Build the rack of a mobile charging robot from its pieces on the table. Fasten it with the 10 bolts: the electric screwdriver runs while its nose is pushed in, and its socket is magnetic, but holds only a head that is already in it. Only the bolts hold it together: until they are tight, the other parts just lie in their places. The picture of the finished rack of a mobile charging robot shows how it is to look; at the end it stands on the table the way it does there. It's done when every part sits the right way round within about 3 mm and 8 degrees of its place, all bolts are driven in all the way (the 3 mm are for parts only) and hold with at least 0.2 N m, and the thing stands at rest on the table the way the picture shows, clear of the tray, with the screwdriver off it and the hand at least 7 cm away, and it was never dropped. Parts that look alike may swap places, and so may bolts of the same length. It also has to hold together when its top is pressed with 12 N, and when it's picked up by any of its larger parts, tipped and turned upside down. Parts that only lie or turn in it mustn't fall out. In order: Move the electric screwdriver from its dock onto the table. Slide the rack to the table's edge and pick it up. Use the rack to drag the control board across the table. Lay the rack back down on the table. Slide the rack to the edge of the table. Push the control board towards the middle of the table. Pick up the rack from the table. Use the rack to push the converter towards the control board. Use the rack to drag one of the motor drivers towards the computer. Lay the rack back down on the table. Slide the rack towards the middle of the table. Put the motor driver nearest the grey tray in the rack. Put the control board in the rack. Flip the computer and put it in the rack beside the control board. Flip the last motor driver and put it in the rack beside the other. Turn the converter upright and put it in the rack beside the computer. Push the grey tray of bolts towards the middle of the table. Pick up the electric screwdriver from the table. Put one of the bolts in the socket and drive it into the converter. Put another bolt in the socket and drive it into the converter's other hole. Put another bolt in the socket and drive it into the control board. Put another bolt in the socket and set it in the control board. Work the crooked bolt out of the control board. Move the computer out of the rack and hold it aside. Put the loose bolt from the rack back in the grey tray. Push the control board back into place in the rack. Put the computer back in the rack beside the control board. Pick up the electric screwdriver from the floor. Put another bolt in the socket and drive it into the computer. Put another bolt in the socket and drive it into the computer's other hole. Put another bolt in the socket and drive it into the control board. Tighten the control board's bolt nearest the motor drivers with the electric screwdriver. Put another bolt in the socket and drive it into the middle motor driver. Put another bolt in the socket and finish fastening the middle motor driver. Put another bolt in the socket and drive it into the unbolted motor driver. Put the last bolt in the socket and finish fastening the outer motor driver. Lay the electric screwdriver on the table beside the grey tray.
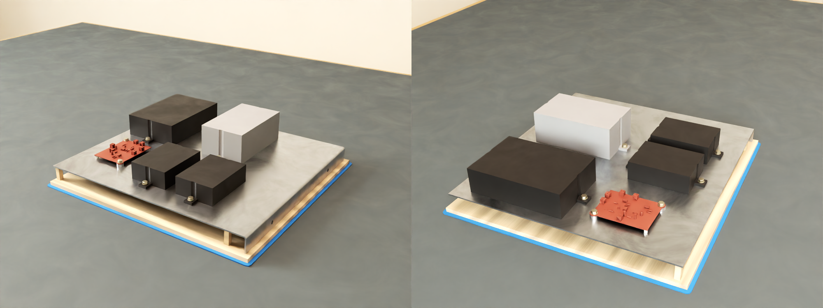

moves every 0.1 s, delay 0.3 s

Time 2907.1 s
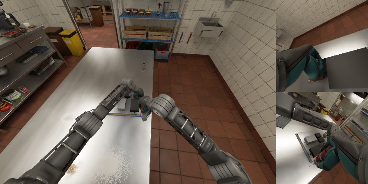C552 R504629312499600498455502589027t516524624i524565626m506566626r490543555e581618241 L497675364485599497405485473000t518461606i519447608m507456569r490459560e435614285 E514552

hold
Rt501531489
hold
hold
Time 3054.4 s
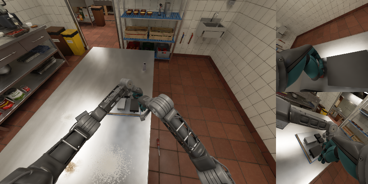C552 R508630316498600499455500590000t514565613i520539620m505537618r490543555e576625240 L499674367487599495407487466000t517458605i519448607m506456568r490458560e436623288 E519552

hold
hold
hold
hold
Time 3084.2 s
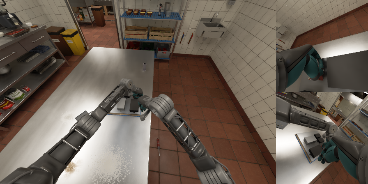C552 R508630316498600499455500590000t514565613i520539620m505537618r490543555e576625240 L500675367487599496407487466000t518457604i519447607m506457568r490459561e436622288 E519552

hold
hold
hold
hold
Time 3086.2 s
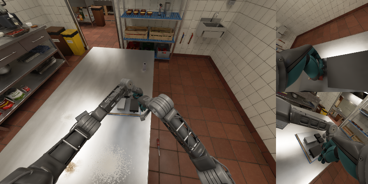C552 R508630316498600499455500590000t514565613i520539620m505537618r490543555e576625240 L500675367487599495407486466000t518457604i519447608m506457568r490459561e436622288 E519552

hold
hold
hold
hold
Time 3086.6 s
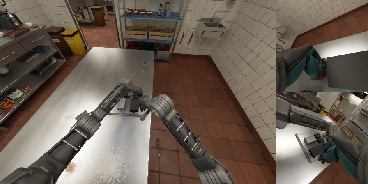C552 R508630316498600499455500590000t514565613i520539620m505537618r490543555e576625240 L500675367487599495407486466000t518457604i519447608m506457568r490459561e436622288 E519552

hold
hold
hold
hold
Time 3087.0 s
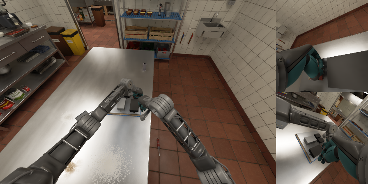C552 R508630316498600499455500590000t514565613i520539620m505537618r490543555e576625240 L500675367487599495407486466000t518457604i519447608m506457568r490459561e436622288 E519552

hold
hold
hold
hold
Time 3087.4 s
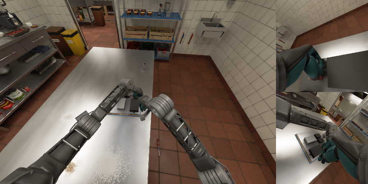C552 R508630316498600499455500590000t514565613i520539620m505537618r490543555e576625240 L500675367487599495407487466000t518457604i519447608m506457568r490459561e436622288 E519552

hold
hold
hold
hold
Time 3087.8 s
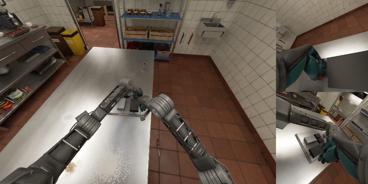C552 R508630316498600499455500590000t514565613i520539620m505537618r490543555e576625240 L500675368487599496407487466000t518457604i519447608m506457568r490459561e436622288 E519552

hold
hold
hold
hold
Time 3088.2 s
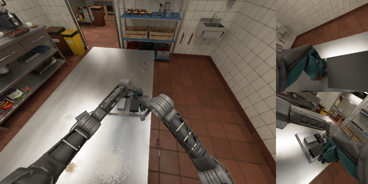C552 R508630316498600499455500590000t514565613i520539620m505537618r490543555e576625240 L500675368487599496407487466000t518457604i519447607m506457568r490459561e436622288 E519552

hold
hold
hold
hold
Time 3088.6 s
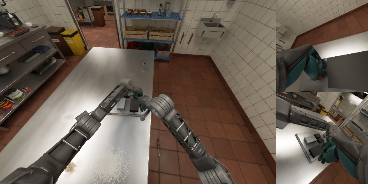C552 R508630316498600499455500590000t514565613i520539620m505537618r490543555e576625240 L500675368487599496407487466000t518457604i519447607m506457568r490459561e436622288 E519552

hold
hold
hold
hold
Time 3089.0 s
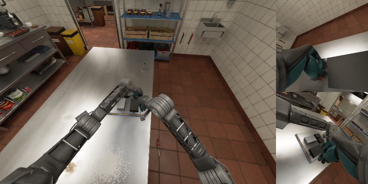C552 R508630316498600499455500590000t514565613i520539620m505538618r490543555e576625240 L500675368487599496407487466000t518457604i519447607m506457568r490459561e436622288 E519552

hold
hold
hold
hold
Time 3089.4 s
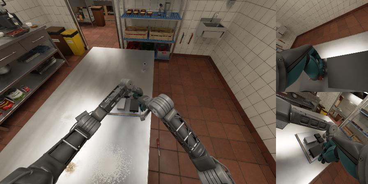C552 R508630316498600499455500590000t514565613i520539620m505538618r490543555e576625240 L500675368487599496407487466000t518457604i519447607m506457568r490459561e436622288 E519552

hold
L499501499
hold
L499500499
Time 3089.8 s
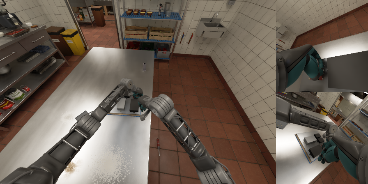C552 R508630316498600499455500590000t514565613i520539620m505538618r490543555e576625240 L500675368487599496407487466000t518457604i519447607m506457568r490459561e436622288 E519552

hold
hold
L499499500
hold
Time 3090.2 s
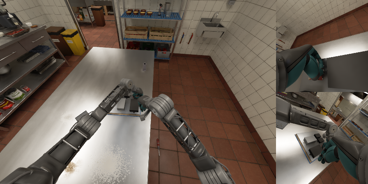C552 R508630316498600499455500590000t514565613i520539620m505538618r490543555e576625240 L500675367487599495407486466000t518457604i519447608m506457568r490459561e436622288 E519552

L499499500
L499498500
hold
L499498500
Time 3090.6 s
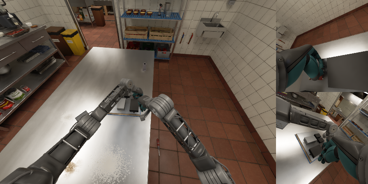C552 R508630316498600499455500590000t514565613i520539620m505538618r490543555e576625240 L500675367487599495407486466000t518458605i519446608m506457568r490459561e436622288 E519552

L500498500
L500500500
hold
hold
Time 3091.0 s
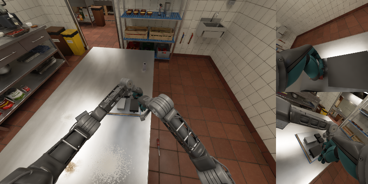C552 R507630316498600499455500590000t514565613i520539620m505538618r490543555e576625240 L499674367487599495407486466000t518458605i519447607m506457568r490459561e436622288 E519552

hold
hold
hold
hold
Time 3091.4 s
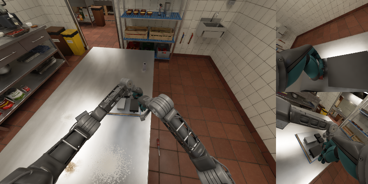C552 R508630316498600499455500590000t514565613i520539620m505538618r490543555e576625240 L499674367487599495407486466000t518458605i519447607m506457568r490459561e436622288 E519552

hold
hold
hold
L500499500
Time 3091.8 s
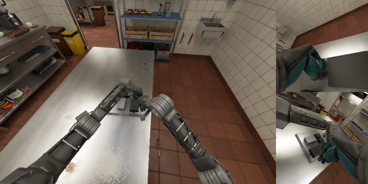C552 R508630316498600499455500590000t514565613i520539620m505538618r490543555e576625240 L499674367487599495407487466000t518458605i519447607m506457568r490459561e436622288 E519552

L501498500
hold
hold
L500499500
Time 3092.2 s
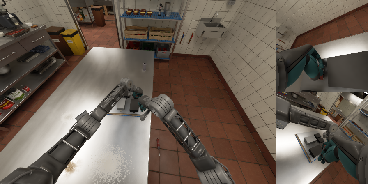C552 R508630316498600499455500590000t514565613i520539620m505538618r490543555e576625240 L500674367487599495407486466000t518458605i519447607m506457568r490459561e436622288 E519552

hold
hold
hold
hold
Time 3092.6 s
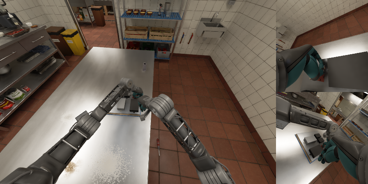C553 R508630316498600499455500590000t514565613i520539620m505538618r490543555e576625240 L500673367487599495407486466000t518458605i519447607m506457568r490459561e436622288 E519552

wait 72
L500496500
L499492501
L497489503t500501501i500499500m500500501r500500501
L495490505t500505501i499496500m500500504r500501504
L494491506t500510502i499491500m500500506r500501505
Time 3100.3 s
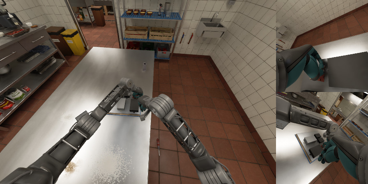C552 R508630316498600499455500590000t514565613i520539620m505538618r490543555e576625240 L500673367487599495407486466000t518458605i519447607m506457568r490459561e436622288 E519552

L493493507t500510502i499492500r500501504
L495496505t500506500
hold
hold
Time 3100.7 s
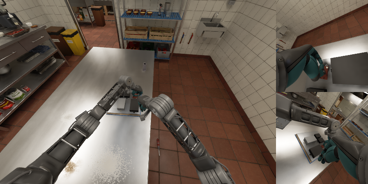C552 R508630316498600499455500590000t514565613i520539620m505538618r490543555e576625240 L498669369487599496407487466000t518463606i519443607m506457572r490460564e435621289 E519552

hold
hold
hold
hold
hold
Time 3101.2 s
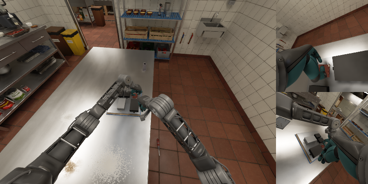C553 R508630316498600499455500590000t514565613i520539620m505538618r490543555e576625240 L497668370487599495407486466006t517468606i518438607m506457574r490460566e435620290 E519552

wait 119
L500499499
L500493498499500497500
L499487496497499494500
L498481494496499492500
L498479493495500490500
L499481494496500491500
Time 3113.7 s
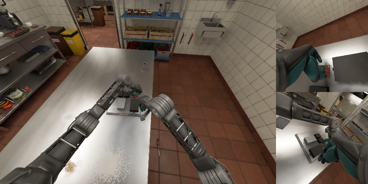C553 R508630316498600499455500590000t514565613i520539620m505538618r490543555e576625240 L497666370490599495407489466006t518468606i518438607m506457574r490460566e434620290 E519552

L499486495496500493500
L500492497
hold
hold
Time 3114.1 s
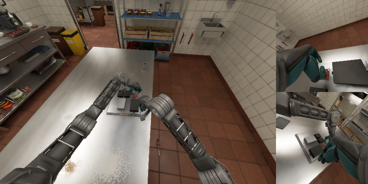C553 R508630316498600499455500590000t514565613i520539620m505538618r490543555e576625240 L497658367502599489406498466006t518468606i518438607m506457574r490460566e431621289 E519552

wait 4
Lt500501501i500499502
Lt500505506i498492509
Lt500518516i497477517
Lt499534517i498465514
Lt500534510i499470506
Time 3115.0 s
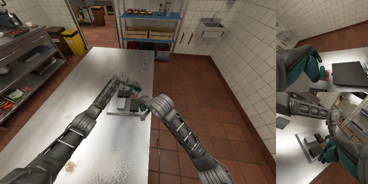C552 R508630316498600499455500590000t514565613i520539620m505538618r490543555e576625240 L497657366504599487406499466006t517469606i518438608m506457574r490460566e431621289 E519552

Lt499525501i501484500
Lt498512498i500492498
hold
hold
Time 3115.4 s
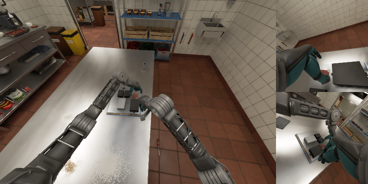C552 R508630316498600499455500590000t514565613i520539620m505538618r490543555e576625240 L497657366504599487406499466056t517500625i515402625m506457574r490460566e431621289 E519552

Li500499500
hold
hold
Lt500486502i500512502
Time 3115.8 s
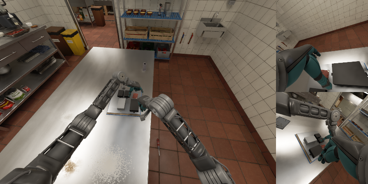C552 R508630316498600499455500590000t514565613i520539620m505538618r490543555e576625240 L497657366504599487406499466071t515512623i515394623m506457574r490460566e431621289 E519552

Lt500484502
Li500513501
Lt500498500i500502500m500500499r500500499
Lt500499500i500503500m500500498r500500498
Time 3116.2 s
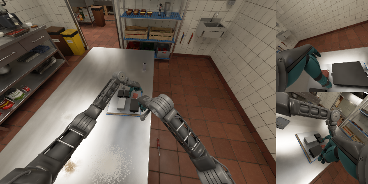C552 R508630316498600499455500590000t514565613i520539620m505538618r490543555e576625240 L497657366504599487406499466061t515505624i515401625m506457574r490460566e431621289 E519552

Lt500498500i500503500m500500497
Lr500499498
Lm500500498
Lt500498500i500501500
Li500501500r500500499
Li500501500
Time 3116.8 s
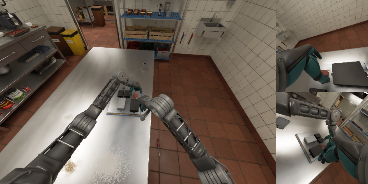C552 R508630316498600499455500590000t514565613i520539620m505538618r490543555e576625240 L497657366504599487406499466047t515496625i515411626m506457571r490459563e431621289 E519552

Lt500498500i500502500
hold
hold
Lt500498500i500502500
hold
hold
Lt500498500i500502500
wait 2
Lt500498500i500501500
Li500501500
Lt500498500i500502500
Lt500498500i500502500
Li500502500
Lt500498500i500502500
Lt500498500i500502500
Lt500498500i500502500
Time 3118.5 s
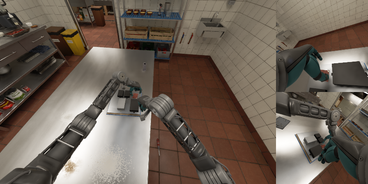C552 R508630316498600499455500590000t514565613i520539620m505538618r490543555e576625240 L497657366504599487406499466035t515488625i515419626m506457570r490459562e431621289 E519552

Lt500497500i500502500
Li500503500
Lt500497500
Lt500497499i500503499
Lt500497499i500503499
Lt500497500i500503500
Lt500498500
hold
Lt500498500i500502500
Lt500498500i500502500
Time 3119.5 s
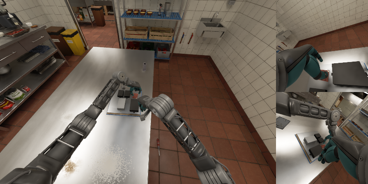C552 R508630316498600499455500590000t514565613i520539620m505538618r490543555e576625240 L497657366504599487406499466024t515481624i515426625m506457570r490459562e431621289 E519552

Lt500498500i500502500
Lt500498500i500502500
Lt500498500i500502500
Lt500498500i500502500
Lt500498500i500502500
Lt500498500i500502500
Lt500498500i500502500
Lt500498500i500502500
Lt500498500i500502500
Lt500498500i500502500
Lt500498499i500503499
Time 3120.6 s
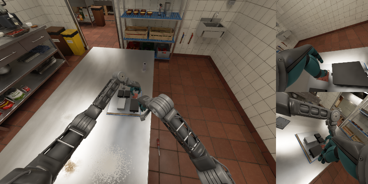C552 R508630316498600499455500590000t514565613i520539620m505538618r490543555e576625240 L497657366504599487406499466015t516474624i516432625m506457570r490459562e431621289 E519552

Lt500498499
Lt500498500
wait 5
Lt499500500
hold
hold
hold
Lt500499500
hold
Li500501501
hold
Li500502500
Lt500498500i500503500
hold
Li500502500
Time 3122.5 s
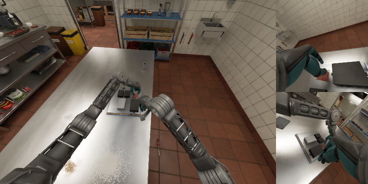C552 R508630316498600499455500590000t514565613i520539620m505538618r490543555e576625240 L497657366504599487406499466009t515470624i516435625m506457570r490459562e431621289 E519552

Lt500498499i500502499
Li500502499
Lt500498500
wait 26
L500506500
L500513500
L500518499
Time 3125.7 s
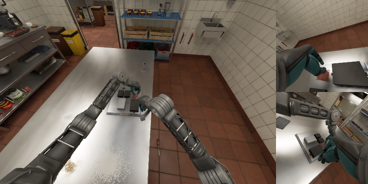C552 R508630316498600499455500590000t514565613i520539620m505538618r490543555e576625240 L497657366504599487406499466003t516466624i516439625m506457570r490459562e431621289 E519552

L501518500
L500517501
L500515501
L500510500
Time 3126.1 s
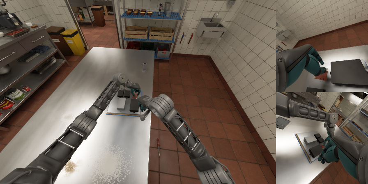C552 R508630316498600499455500590000t514565613i520539620m505538618r490543555e576625240 L497662366504599487406499466003t516466624i516439625m506457570r490459562e431622288 E519552

hold
hold
hold
hold
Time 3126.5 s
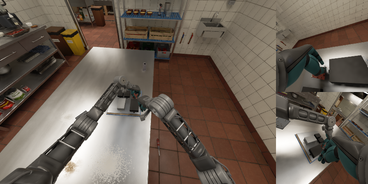C552 R508630316498600499455500590000t514565613i520539620m505538618r490543555e576625240 L497667366504599487406499466003t516466624i516439625m506457570r490459562e432623288 E519552

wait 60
L500501500
L500503500
L500505500
L501506500
L501506500
L500505500
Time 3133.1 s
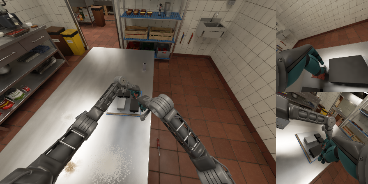C552 R508630316498600499455500590000t514565613i520539620m505538618r490543555e576625240 L497668366504599487406499466003t516466624i516439625m506457570r490459562e432623288 E519552

L500504500
L500503500
L500503500
L500502500
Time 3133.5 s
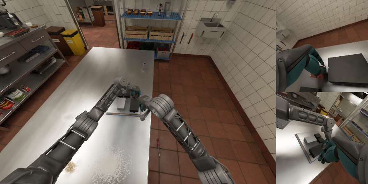C552 R508630316498600499455500590000t514565613i520539620m505538618r490543555e576625240 L497670366504599487406499466003t516466624i516439625m506457570r490459562e433624287 E519552

L500502500
L500502500
L500502500
L500502500
